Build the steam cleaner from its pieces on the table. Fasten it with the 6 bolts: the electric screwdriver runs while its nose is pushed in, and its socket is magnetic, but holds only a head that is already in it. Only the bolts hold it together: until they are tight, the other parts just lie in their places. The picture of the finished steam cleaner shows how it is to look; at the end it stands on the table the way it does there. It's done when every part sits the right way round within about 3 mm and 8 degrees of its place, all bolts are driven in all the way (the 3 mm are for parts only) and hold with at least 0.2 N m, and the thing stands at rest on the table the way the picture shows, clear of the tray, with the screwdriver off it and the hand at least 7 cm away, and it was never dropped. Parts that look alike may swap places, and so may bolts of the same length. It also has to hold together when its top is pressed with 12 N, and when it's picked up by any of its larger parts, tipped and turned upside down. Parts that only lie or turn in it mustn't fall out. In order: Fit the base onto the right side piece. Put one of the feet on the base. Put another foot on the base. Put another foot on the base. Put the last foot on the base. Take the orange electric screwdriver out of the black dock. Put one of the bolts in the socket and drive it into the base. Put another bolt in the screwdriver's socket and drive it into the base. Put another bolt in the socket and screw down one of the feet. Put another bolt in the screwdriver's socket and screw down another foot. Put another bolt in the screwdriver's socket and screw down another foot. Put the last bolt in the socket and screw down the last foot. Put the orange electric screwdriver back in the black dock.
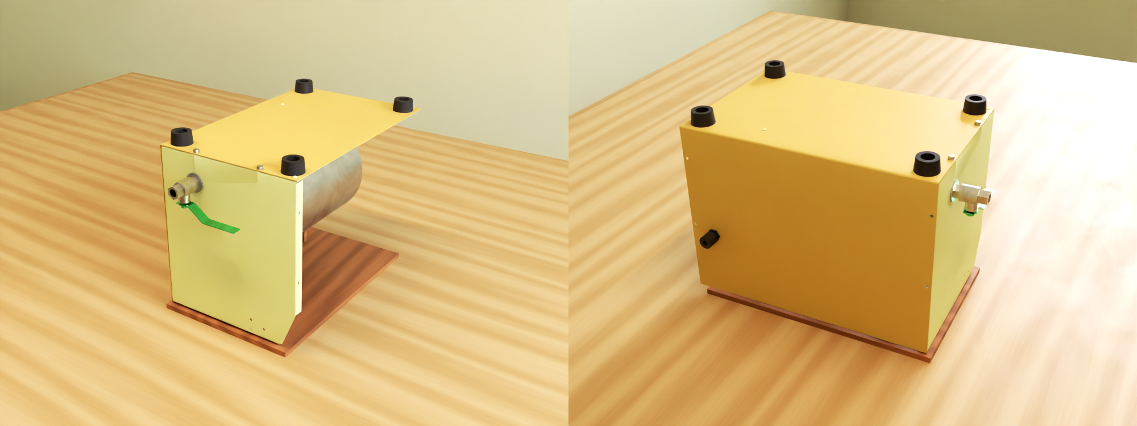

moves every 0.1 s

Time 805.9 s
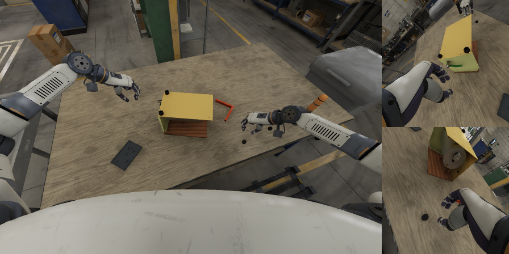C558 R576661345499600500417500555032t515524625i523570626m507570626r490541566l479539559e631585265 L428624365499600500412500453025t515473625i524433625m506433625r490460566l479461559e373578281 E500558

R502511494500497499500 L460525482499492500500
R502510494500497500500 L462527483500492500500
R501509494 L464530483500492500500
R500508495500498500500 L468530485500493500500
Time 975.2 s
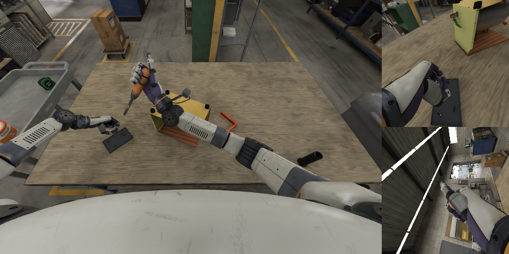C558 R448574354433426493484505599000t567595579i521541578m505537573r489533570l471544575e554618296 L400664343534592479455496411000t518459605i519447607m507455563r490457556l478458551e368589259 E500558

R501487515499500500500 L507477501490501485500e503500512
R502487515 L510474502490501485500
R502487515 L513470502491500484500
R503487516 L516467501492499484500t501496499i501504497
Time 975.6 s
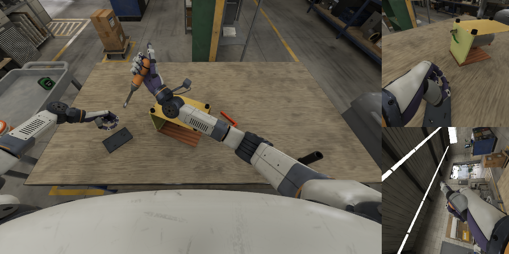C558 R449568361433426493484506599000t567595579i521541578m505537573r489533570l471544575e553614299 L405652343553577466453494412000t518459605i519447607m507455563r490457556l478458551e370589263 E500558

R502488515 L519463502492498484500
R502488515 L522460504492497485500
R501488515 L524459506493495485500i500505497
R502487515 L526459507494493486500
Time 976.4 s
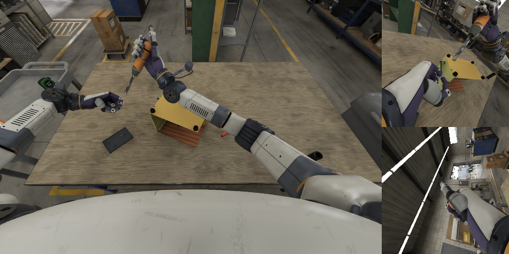C558 R451560373433426493484506599000t567595579i521541578m505537573r489533570l471544575e552606307 L424621349583543464464492407000t518459606i519447607m507455563r490457556l478458551e369587264 E500558

R500492510 L506489514487495489500
R500493509 L501494514486496491500
R498496506 L497500513485497492500
R496501503 L494503511484497492500
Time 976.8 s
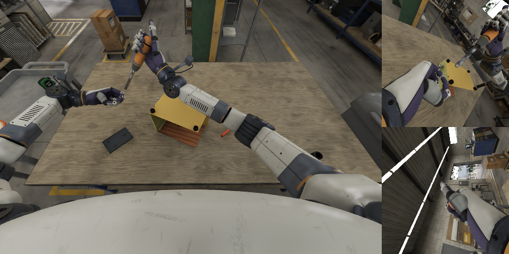C558 R451558376433426494484506599000t567595579i521541578m505537573r489533570l471544575e551603309 L425618355590524463468478408000t518459606i519447607m507455563r490457556l478458551e372589269 E500558

R494504500 L493506509485498493500
R494505498 L492507509487499494500
R495505497 L495503509489499495500
R496505497 L499499508491499496500
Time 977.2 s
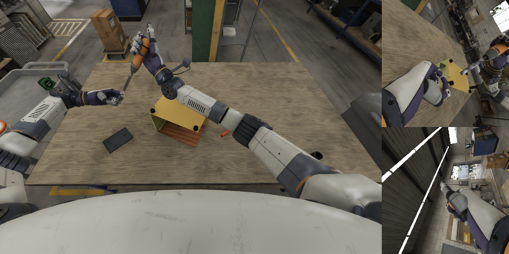C558 R448560376433426494484506599000t567595579i521541578m505537573r489533570l471544575e549603309 L423619358592508462467464413000t518459606i519447607m507455563r490457556l478458551e376592275 E500558

R497504498 L503493507494500498500
R498503498 L506490505
R498501499 L505492503t500497498
L502497501500499500500
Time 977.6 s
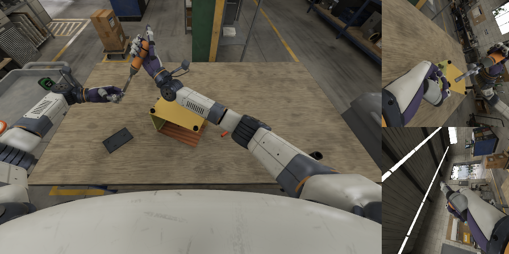C558 R447561375433426494484506599000t567595579i521541578m505537573r489533570l471544575e548603308 L424616361592505462467460415000t518459606i519447607m507455563r490457556l478458551e377591277 E500558

hold
hold
hold
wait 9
L501499499501500500500
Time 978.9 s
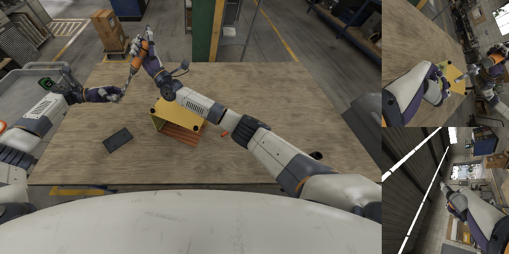C558 R447561376433426494484506599000t567595579i521541578m505537573r489533570l471544575e548603308 L424616361593504463467460414000t518459606i519447607m507455563r490457556l478458551e377591277 E500558

L501498499503496502500
L501498498506492503500
L500497497508488505500e483492474
L500498497509487505500
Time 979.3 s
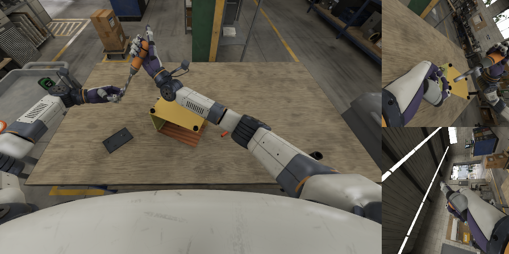C558 R447561376433426494484506599000t567595579i521541578m505537573r489533570l471544575e548603308 L425616361595510472477465409000t518459606i519447607m507455563r490457556l478458551e373590271 E500558

L500497497509486506500
L501497497509487505500
L501497497508488505500
L500498497507489505500
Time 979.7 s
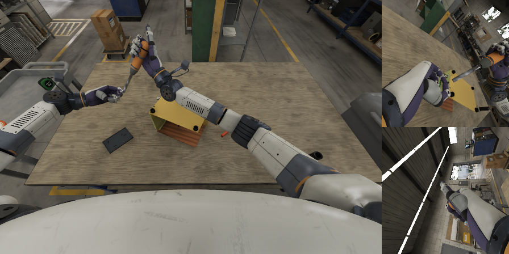C558 R447561376433426494484506599000t567595579i521541578m505537573r489533570l471544575e548603308 L425615361597519488494474404000t518459606i519447607m507455563r490457556l478458551e368587261 E500558

L500499497506490504500
L500499498506492503500e496500486
L501499499505494502500
L500499499503496502500
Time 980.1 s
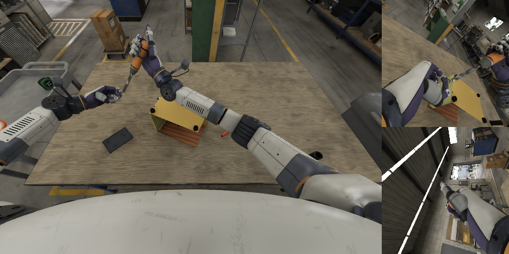C558 R447561376433426494484506599000t567595579i521541578m505537573r489533570l471544575e548603309 L425615360597525504508483402000t518459606i519447607m507455563r490457556l478458551e366585255 E500558

hold
L500499500
R500499499
hold
hold
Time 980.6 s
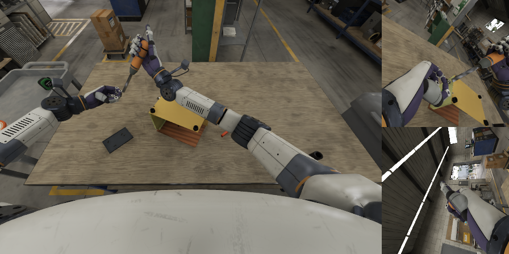C558 R447561375433426494484506599000t567595579i521541578m505537573r489533570l471544575e548603308 L425614360596526505510484402000t518459606i519447607m507455563r490457556l478458551e366585254 E500558

hold
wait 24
L503499501501499499500t499497498
L506497503501499498500
L507497503
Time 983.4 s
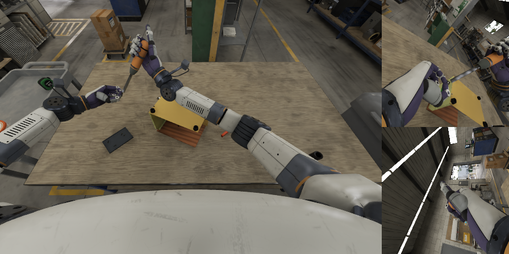C558 R447561375433426494484506599000t567595579i521541578m505537573r489533570l471544575e548603308 L426614361597524506510485402000t518460606i519447607m507455563r490457556l478458551e366586254 E500558

L505496502
L503497501
L502497500
L502499500
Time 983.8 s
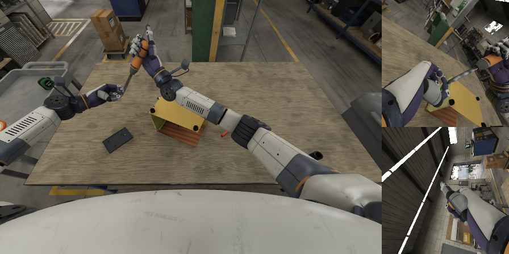C558 R447561375433426494484506599000t567595579i521541578m505537573r489533570l471544575e548603308 L427613362597524506510485402000t517460606i519447607m507455563r490457556l478458551e366586255 E500558

L503500501
L503501502t501496499
hold
L502500500
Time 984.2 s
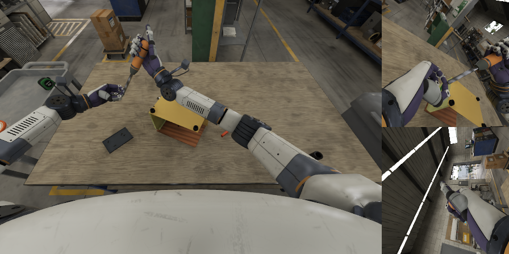C558 R447561375433426493484505599000t567595579i521541578m505537573r489533570l471544575e549603308 L428613362597524506510485402000t517460606i519447607m507455563r490457556l478458551e366586256 E500558

hold
hold
Lt501498499i501503497m500500501r500500501l500500501
Lr500500502
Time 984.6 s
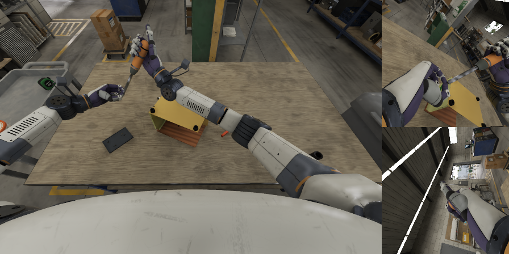C558 R447561375432427493484505599000t567595579i521541578m505537573r489533570l471544575e549603309 L428613362597524507510485402000t517460606i519447607m507455563r490457556l478458551e366586256 E500558

Lm500500502l501501502
L500500500501498500500r500500502
L501500500505493503500t501497499m500500502r500501501
L501500500509488506500i500504498e498503485
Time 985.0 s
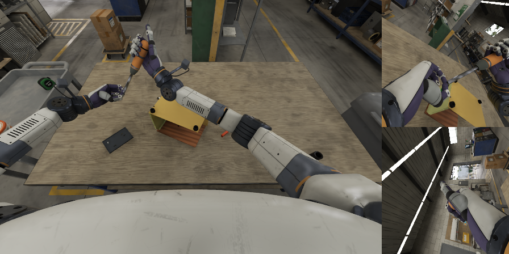C558 R447561375433427493484505599000t567595579i521541578m505537573r489533570l471544575e549603308 L428613363596526513516490402000t517460605i519447607m507455566r490458558l479459553e366586254 E500558

L500499499510485508500t501498500
L500498498510483509500l500500501
L500498499509483510500r500500501
L501499499509483510500
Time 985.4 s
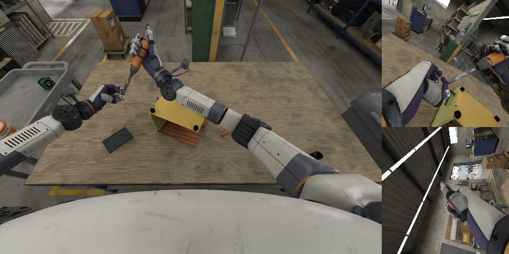C558 R447561375433426493484505599000t567595579i521541578m505537573r489533570l471544575e549603309 L428613363588533535536504407000t517460605i519447607m507455566r490458559l478459553e364583249 E500558

L500498499509483509500m500500501
L500499498509483509500
L500499498510483508500
L500500499511484507500
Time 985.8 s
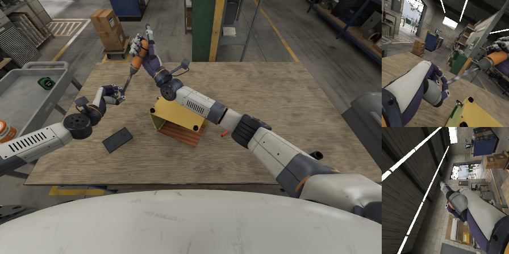C558 R447561375433426493484505599000t567595579i521541578m505537573r489533570l471544575e549603309 L427612364571536561557523421000t517460606i519447607m507456567r490458559l478459554e362577251 E500558

L501500499511485506500
L501500500511485506500e511529501
L501500499512484506500
L501500499512484506500
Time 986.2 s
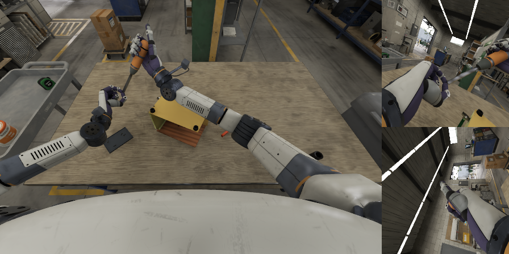C558 R447561375433426493484505599000t567595579i521541578m505537573r489533570l471544575e549603309 L426612364553531579569539439000t517460606i519447607m507456567r490458559l478459554e366587251 E500558

L502500499512485506500t502497499
Rm500501493 L502500500512484506500
L502500500511483506500
L502500500509482506500
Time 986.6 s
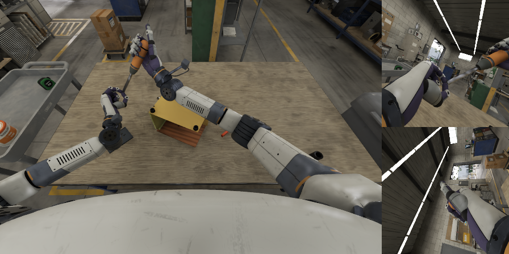C558 R447561375433426493484505599000t567595579i521541578m505536573r489533570l471544575e548603309 L426612364535522591575551459000t517460606i519447607m507456567r490458559l478459554e373599253 E500558

L503500499508481506500
L503500499506482504500
L503500499500485501500
L502499500494488498500t501496498i501504497m500500499r499500499
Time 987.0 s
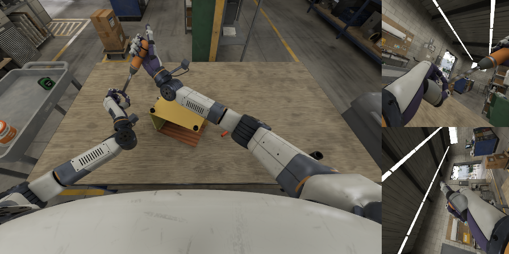C558 R447561375433426493484505599000t567595579i521541578m505536573r489533570l471544575e548603308 L426612364509518598580557482000t518460606i519447607m507456567r490458559l478459554e382611255 E500558

L502498499490489497500m500500498l500500499e511508509
L502498499490491497500t501495498i501505497r500499498l500499498
L502499499493495498500m500500498r500499498
Lm500500498r500499498
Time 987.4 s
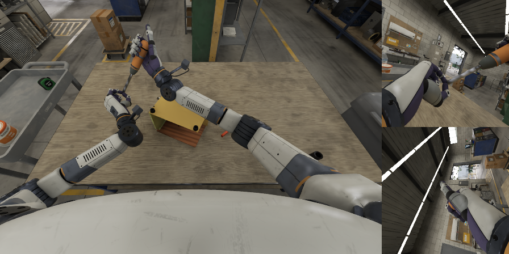C558 R447561375433426493484506599000t567595579i521541578m505536573r489533570l471544575e548603308 L426612363500529596584552484000t517460606i519447607m507456564r490458557l478458552e386613258 E500558

L500500500t502495498i501506496l500500499
L500500500
hold
Li501505497
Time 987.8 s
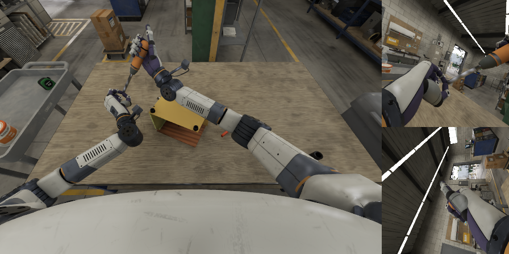C558 R447561375433426493484506599000t567595579i521541578m505536573r489533570l471544575e549603309 L426612363500529596584552484000t517460606i519447607m507456563r490457556l478458551e386613258 E500558

Lt501498499i501502499
Lt500501500i500499500
Lt500503500i500497500
Lt500505501i499495500
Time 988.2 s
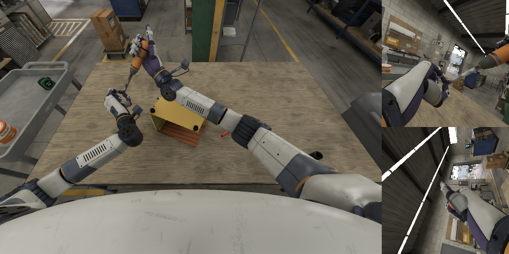C558 R447561375433426493484506599000t567595579i521541578m505536573r489533570l471543575e549603309 L426612363501529596584552484000t517461606i519445607m507456563r490457556l478458551e386614258 E500558

Lt500508501i498492500m500501504r500501502l501501503
Li499495500m500501507r500502506l500501503
Lt500503500m499501507l501502506
Lm499500506r500501503
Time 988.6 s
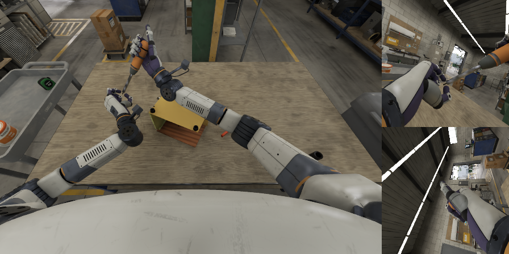C558 R447561375433426494484506599000t567595579i521541578m505536573r489533570l471543575e548603308 L426612363501529596584552484005t517468607i518439607m506457570r490459562l478460556e386614258 E500558

Lm500500504r500500502l500500503
Lr500500502l500500502
Lm500499502r500500502
Lr500500502
Lr500500502l501500501
hold
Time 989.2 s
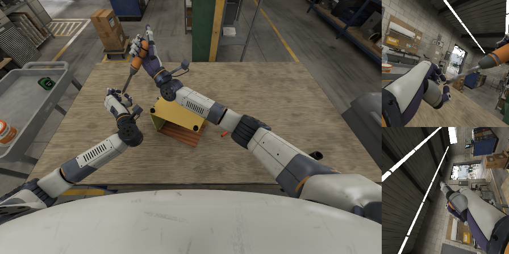C558 R447561375433426494484506599000t567595579i521541578m505536573r489533570l471543575e548603308 L426612363500529596584552484005t517467607i518439607m506456574r490460566l479461559e386614258 E500558

Ll500500501
hold
hold
hold
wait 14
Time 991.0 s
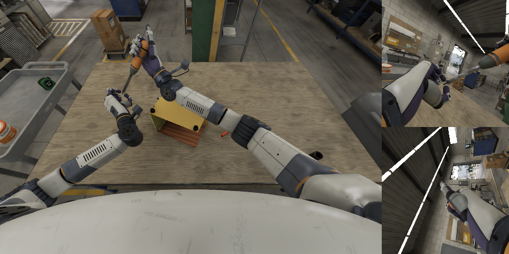C558 R447561375433426494484506599000t567595579i521541578m505536573r489533570l471543575e548603308 L426612363500529596584552484005t517467607i518439607m506456574r490459566l478461560e386614258 E500558

hold
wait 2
R501497501 L495506498500501501500
R503494502 L489515496499502501500
R505491503 L487519498498505504500
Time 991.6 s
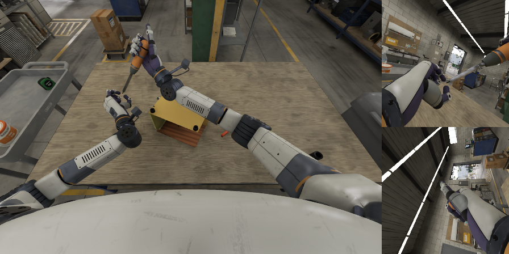C558 R448560376433426494484506599000t567595579i521541578m505536573r489533570l471543575e549603309 L424615363501529596583553483005t517467607i518439607m506456574r490459566l478461560e384612256 E500558

R506489503501500499500 L491516501496509507500
R506489503502500498500 L497512505494513509500
R504491502502501496500 L500509506494514510500
R502493501502501494500 L501508507494514511500
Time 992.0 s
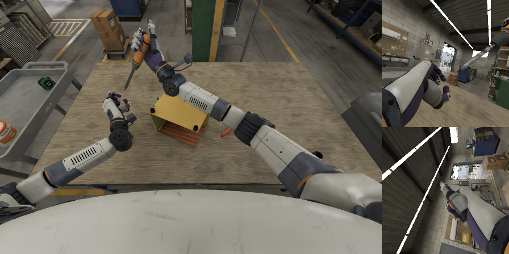C558 R450557377432427492484504599000t567595579i521541578m505536573r489533570l471543575e551601310 L422620364511535593575559469005t517467607i518439607m506456574r490459566l478461560e378606254 E500558

R501493500503501493500 L500507507494514510500
R501494500503501493500 L500506507493514510500
R500495500503501493500 L500505507493514510500
R500496500503501493500 L500504508494514511500
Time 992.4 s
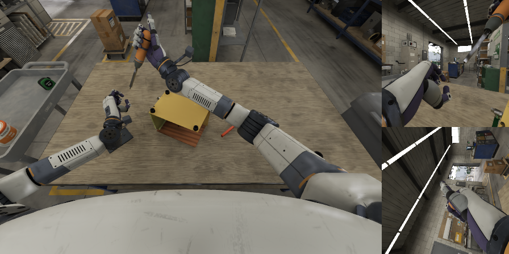C558 R450555377424435491486502599000t567595579i521541578m505536573r489533570l471543575e554600311 L423624367523547585556565449005t517467607i518439607m506456574r490459566l478461560e372598254 E500558

R500496501504501493500 L500504508494514511500
R501497501504501493500 L500504508494514510500
R501498500503501492500 L500503508493514510500
R501499499503501492500 L501502508493514510500
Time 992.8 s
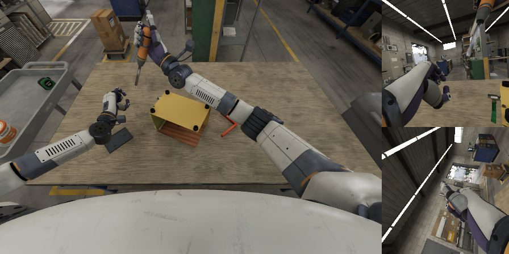C558 R450554377419442489488499599000t567595579i521541578m505536573r489533570l471543575e556598312 L423626370530556577538567436005t517467607i518439607m506456574r490459566l478461560e369591255 E500558

R500500499503500493500 L501501507494513510500
R500501501504501493500 L501501507494513510500
R500502502503501493500 L500500508494514511500
R500503501503501492500 L500499508493514511500
